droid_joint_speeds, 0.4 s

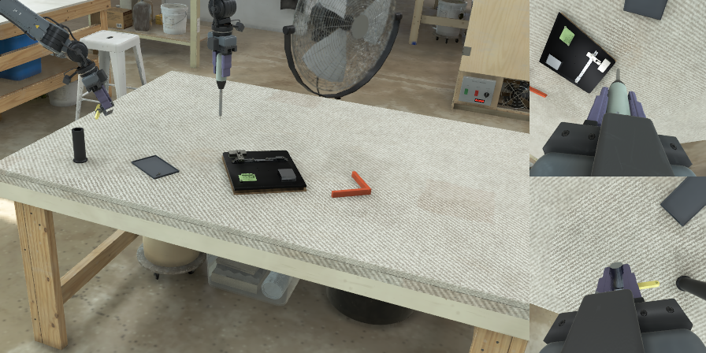R joints 15 46 -77 103 -24 -29 25, 234 -97 898, 9 44 -89, 98 -20 0, 21. L joints 81 43 -110 96 -66 -9 76, 461 261 1072, 0 2 -100, -91 -41 0, 35. Torso joints 687. Base. Camera 2328 -212 1663, -84 29 -45, 30 95 6

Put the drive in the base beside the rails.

[0.00, -0.01, 0.00, 0.00, 0.00, 0.00, 0.00, 1.00, 0.00, 0.00, 0.00, -0.01, 0.00, 0.00, -0.01, 1.00, 0.000, 0.046, 0.043, 0.027]
